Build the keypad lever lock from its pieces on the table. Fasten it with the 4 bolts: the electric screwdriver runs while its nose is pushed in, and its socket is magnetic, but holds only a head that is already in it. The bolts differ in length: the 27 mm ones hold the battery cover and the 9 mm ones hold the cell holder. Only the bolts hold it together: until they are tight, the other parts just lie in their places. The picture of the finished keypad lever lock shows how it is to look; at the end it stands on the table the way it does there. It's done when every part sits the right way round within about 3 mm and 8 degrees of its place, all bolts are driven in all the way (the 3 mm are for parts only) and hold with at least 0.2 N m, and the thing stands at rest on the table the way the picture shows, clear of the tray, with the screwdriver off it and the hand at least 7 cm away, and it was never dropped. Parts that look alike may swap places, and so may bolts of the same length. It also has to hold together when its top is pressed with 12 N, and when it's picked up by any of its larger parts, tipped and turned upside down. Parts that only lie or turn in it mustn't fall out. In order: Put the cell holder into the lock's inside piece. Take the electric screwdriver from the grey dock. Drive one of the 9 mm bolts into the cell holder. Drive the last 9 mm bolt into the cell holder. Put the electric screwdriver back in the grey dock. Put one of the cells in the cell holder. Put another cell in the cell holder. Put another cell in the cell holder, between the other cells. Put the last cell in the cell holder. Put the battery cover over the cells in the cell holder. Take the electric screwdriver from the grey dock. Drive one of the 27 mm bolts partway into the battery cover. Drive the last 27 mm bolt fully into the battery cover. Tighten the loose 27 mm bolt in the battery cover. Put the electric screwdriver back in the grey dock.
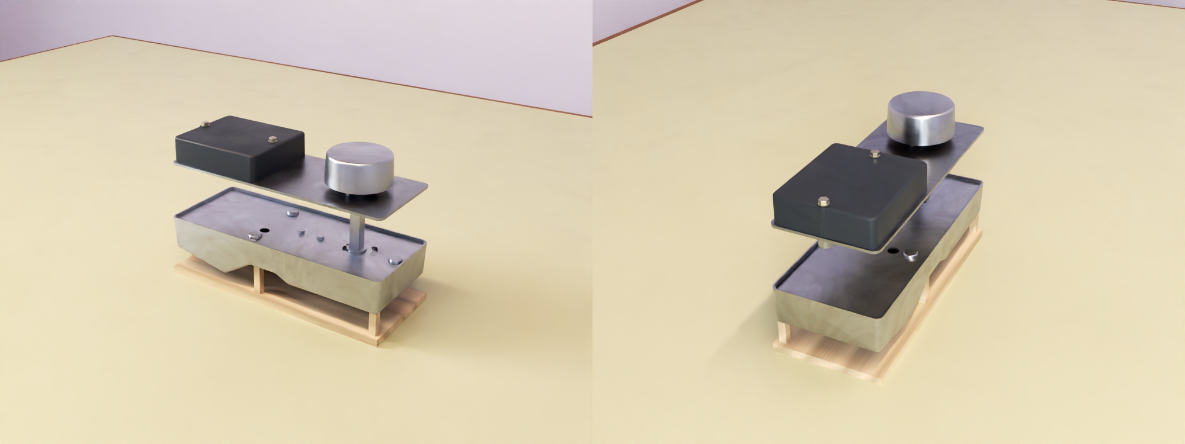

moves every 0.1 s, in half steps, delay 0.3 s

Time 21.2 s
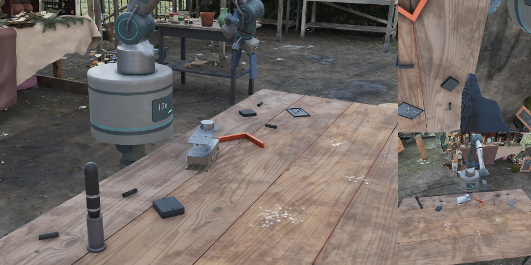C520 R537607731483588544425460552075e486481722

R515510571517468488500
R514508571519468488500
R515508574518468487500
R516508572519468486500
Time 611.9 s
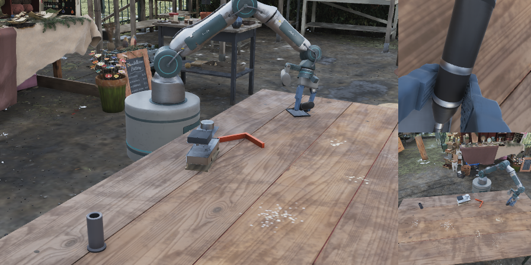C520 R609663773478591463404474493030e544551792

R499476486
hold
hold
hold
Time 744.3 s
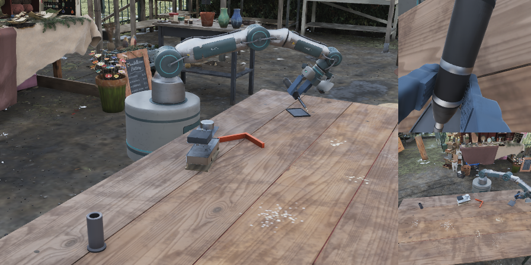C520 R612662822438578507571552548030e561587802

hold
hold
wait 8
R491490492499498502500
R479480474498494503500
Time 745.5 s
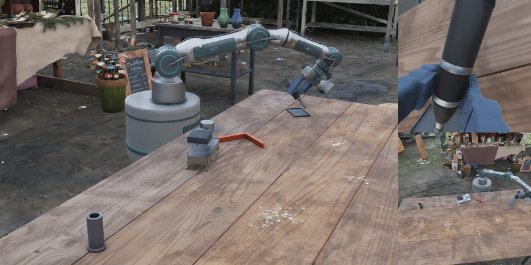C520 R612662822438578507571552548030e561587802

R465468449497488505500
R449458427494482508500
R439452414493478510500
R436452410492476509500
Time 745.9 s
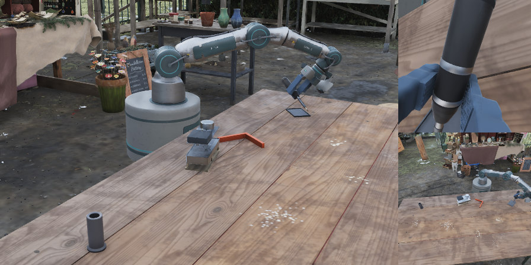C520 R608658815436576502567555551030e560582801

R436452409494474510500
R438454408495474511500
R441454407494472511500
R441454405495472512500
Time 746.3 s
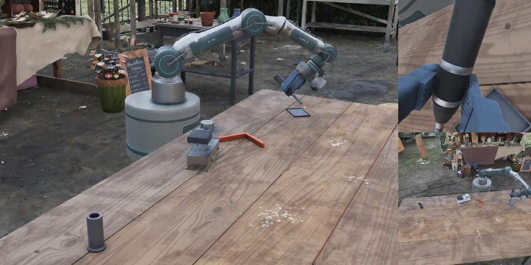C520 R595650797432572488554561559030e554566796

R440454405496472514500
R436456408496474515500
R439460409498474516500
R440462410498474517500
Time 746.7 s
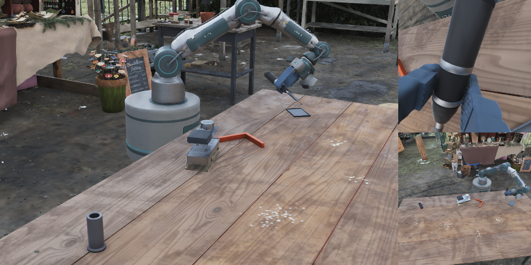C520 R585643780430567475539565565030e547554791

R441464407499474519500
R440464402501474520500
R437464403502476519500
R435466407501478521500
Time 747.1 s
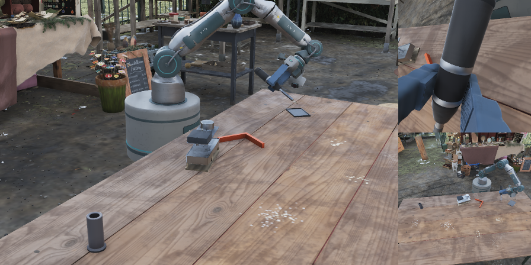C520 R573636762429559462519569570030e540545786

R436468409501478521500
R442468407502478522500
R443466405503480522500
R443466406505480522500
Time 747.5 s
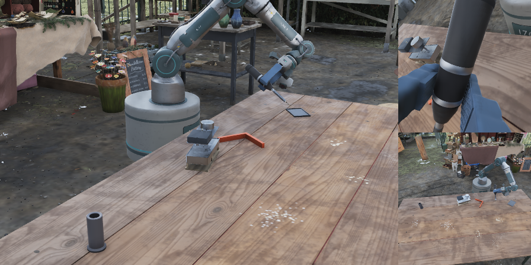C520 R559629740428549450496568573030e533538780

R443466408504482522500
R441462409505484523500
R440462408507484523500
R439462406506486522500
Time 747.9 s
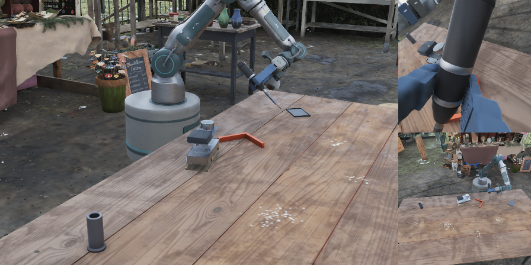C520 R550624724429541443479564574030e526533774

R438464407505486522500
R441462407506488522500
R443462407508490522500
R442462409507490522500
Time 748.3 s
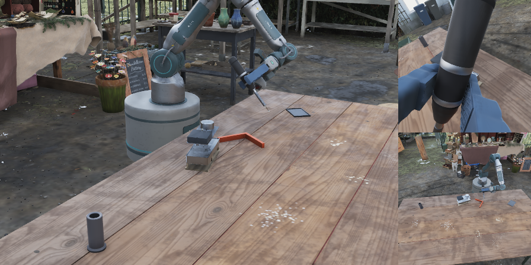C520 R537617705428533438462556574030e519529767

R441468409506490525500
R442474407505492525500
R443476405507494523500
R441476405508494524500
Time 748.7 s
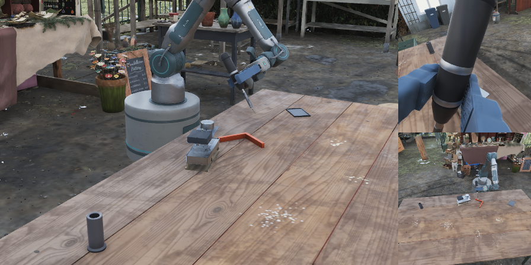C520 R526610686428526435449544574030e513527760

R439474410507492524500
R437472413508492525500
R436472411509494526500
R437474406508496526500
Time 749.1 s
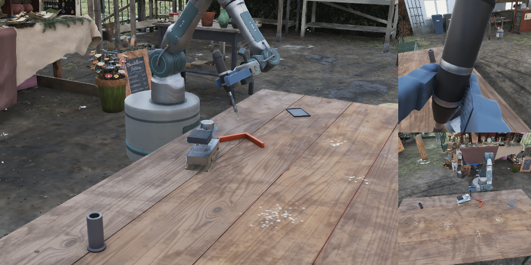C520 R514606667427518434440530574030e508528752

R438478403508496527500
R441476406510496527500
R446484415509496525500
R456500435506496521500
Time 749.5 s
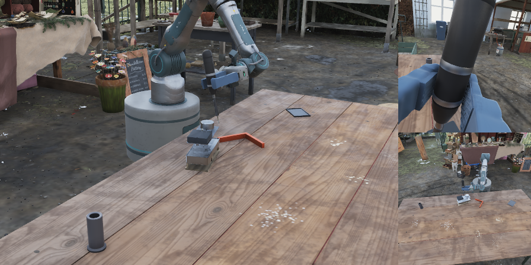C520 R501602648427509433434514574030e503530742

R472518458503496512500
R487528481
R497528497
hold
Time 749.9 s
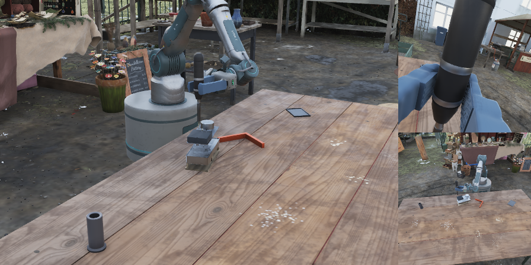C520 R492603633428502431431500572030e500534734

R500502503500500500500
R499496501
hold
hold
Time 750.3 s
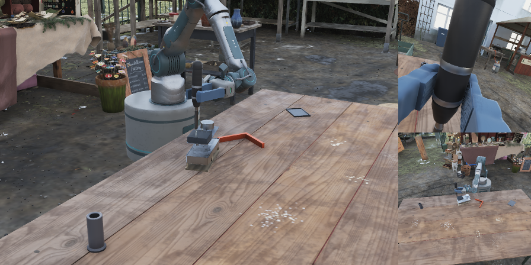C520 R492607633428502431431499572030e502536731

hold
hold
hold
hold
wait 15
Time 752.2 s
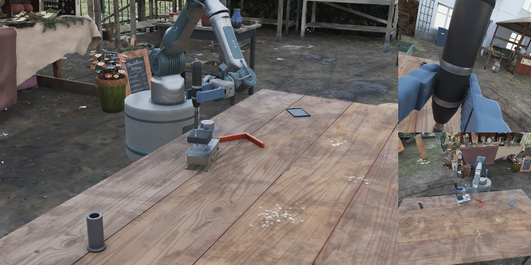C520 R492607633428502431431499572030e502536731

hold
hold
hold
hold
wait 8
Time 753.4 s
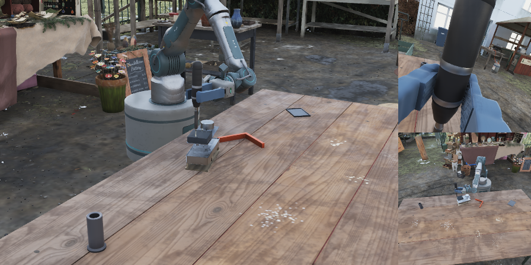C520 R492607633428502431431499572030e502536731

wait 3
R501496507
R503498511
R506498514
R506498514
R503498511
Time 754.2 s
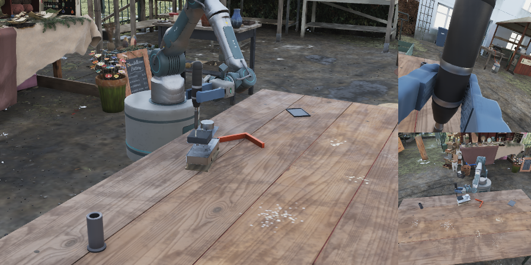C520 R492607633428502431431499572030e502536732

R500500506
R500500503
R501500501
R503498503
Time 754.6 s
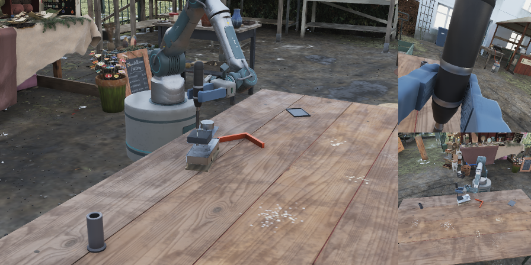C520 R493607635428502431431499572030e502536732

hold
R499498504
hold
R500496503
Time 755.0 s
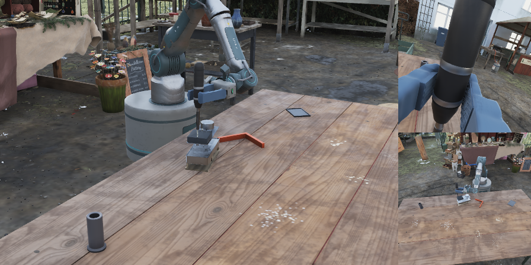C520 R493608635428502431431499572030e503536732

hold
hold
R497496503
hold
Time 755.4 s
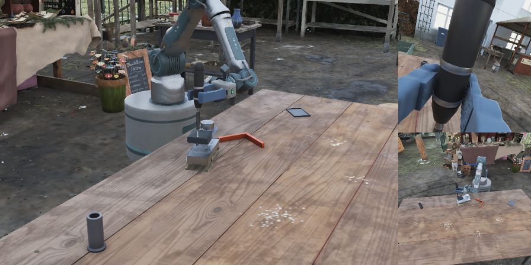C520 R493608635428502431431499572030e503536732

hold
hold
R500496503
hold
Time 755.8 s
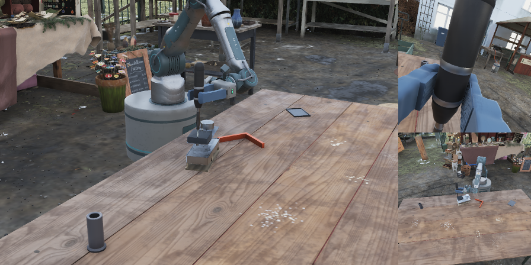C520 R493608635428502431431499572030e503536732

hold
hold
hold
hold
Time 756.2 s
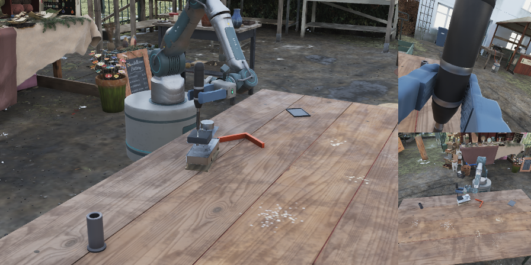C520 R493608635428502431431499572030e503536732

hold
R499498504
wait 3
R499498501
hold
hold
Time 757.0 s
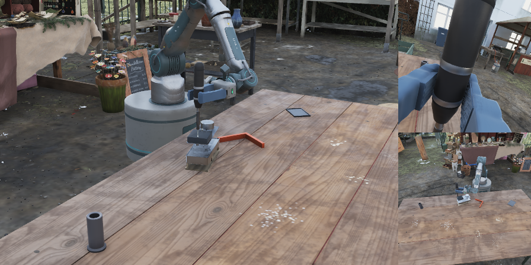C520 R493608635428502431431499572030e503536732

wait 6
R500496503
R499494501
R499492499
R496492496
